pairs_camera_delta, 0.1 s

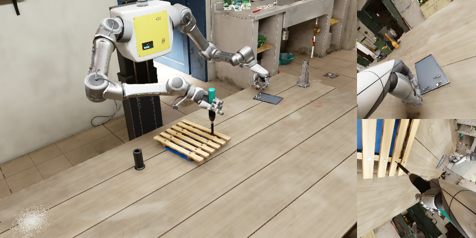R 186 -30 1377, 73 50 -46, 52 3 85, 0, tips 25 83 119, 25 78 90, 5 49 78, -12 46 76. L 501 -187 1930, 8 86 50, -86 -19 47, 0, tips 18 -40 122, 19 -62 124, 7 -47 80, -11 -44 71. Base. Camera 876, -7 -86 -50

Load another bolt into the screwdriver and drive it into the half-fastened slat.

R: position x=+1 y=+1 z=+1 rotation rx=+0.3 ry=-0.1 rz=+0.2 thumb thumb_x=+3 thumb_y=+13 thumb_z=-10 index index_x=+0 index_y=-3 index_z=-2 middle middle_x=+0 middle_y=+0 middle_z=-4 ring ring_x=+0 ring_y=+1 ring_z=-3 | L: position x=+0 y=+0 z=+0 thumb thumb_x=+0 thumb_y=+0 thumb_z=+0 index index_x=+0 index_y=+1 index_z=+0 middle middle_x=+0 middle_y=+0 middle_z=+0 ring ring_x=+0 ring_y=+0 ring_z=+0 | base forward=+0 left=+0 turn_left=+0.0
